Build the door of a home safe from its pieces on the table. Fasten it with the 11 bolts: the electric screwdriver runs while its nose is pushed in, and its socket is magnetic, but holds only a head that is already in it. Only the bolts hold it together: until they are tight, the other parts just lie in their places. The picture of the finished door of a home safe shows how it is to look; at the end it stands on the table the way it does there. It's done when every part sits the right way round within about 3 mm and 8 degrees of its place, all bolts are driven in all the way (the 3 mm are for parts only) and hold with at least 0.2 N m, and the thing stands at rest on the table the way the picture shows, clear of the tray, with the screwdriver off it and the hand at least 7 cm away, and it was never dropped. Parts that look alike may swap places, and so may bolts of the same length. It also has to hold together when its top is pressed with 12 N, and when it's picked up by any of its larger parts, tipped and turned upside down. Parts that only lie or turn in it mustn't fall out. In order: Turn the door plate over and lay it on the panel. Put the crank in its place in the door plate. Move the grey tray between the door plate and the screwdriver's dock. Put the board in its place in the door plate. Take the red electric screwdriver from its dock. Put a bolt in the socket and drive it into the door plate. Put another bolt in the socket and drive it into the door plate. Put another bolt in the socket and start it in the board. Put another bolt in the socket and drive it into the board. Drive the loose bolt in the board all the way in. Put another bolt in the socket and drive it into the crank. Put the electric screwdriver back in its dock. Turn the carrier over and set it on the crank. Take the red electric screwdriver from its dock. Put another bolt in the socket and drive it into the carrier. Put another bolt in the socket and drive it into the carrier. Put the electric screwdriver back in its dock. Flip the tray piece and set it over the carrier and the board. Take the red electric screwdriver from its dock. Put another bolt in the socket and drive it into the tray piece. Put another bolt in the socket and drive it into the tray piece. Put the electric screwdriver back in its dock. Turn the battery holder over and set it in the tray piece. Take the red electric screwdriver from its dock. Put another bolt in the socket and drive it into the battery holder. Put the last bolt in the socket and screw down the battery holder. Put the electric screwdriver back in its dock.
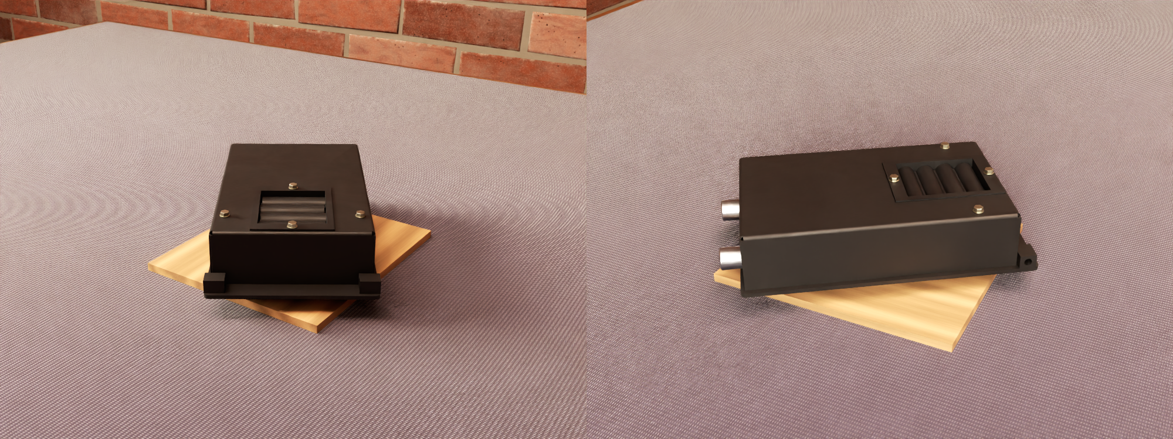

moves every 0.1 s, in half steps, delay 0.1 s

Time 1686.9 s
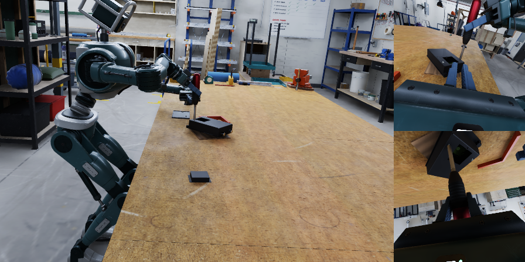C518 R509587652577562514482501598034e461560570 L501606692517504402401499483012e431605789

R500510500
hold
hold
R500510500
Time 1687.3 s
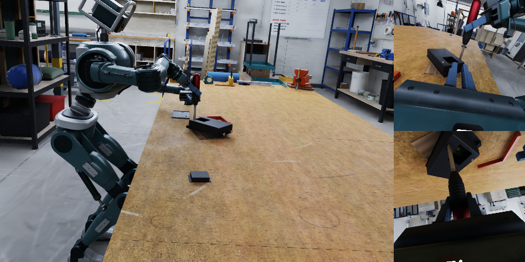C518 R509588652577562514482501598034e461560570 L501606692517504402401499483012e431605789

hold
hold
R500510500
hold
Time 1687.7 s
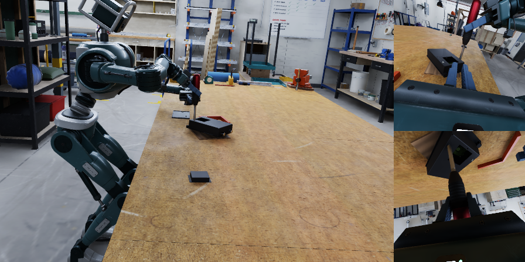C518 R509588652577562514482501598034e461560570 L501606692517504402401499483012e431605789

R498510499
hold
R500512500
hold
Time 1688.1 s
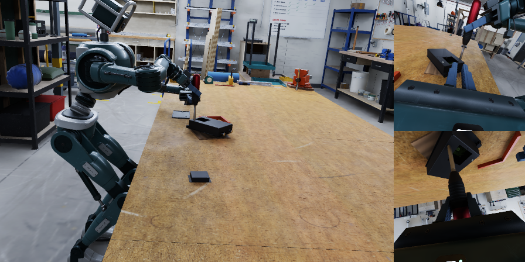C518 R508588652577562514482500598034e460561569 L501606692517504402401499483012e431605789

R500510500
hold
hold
R500510500
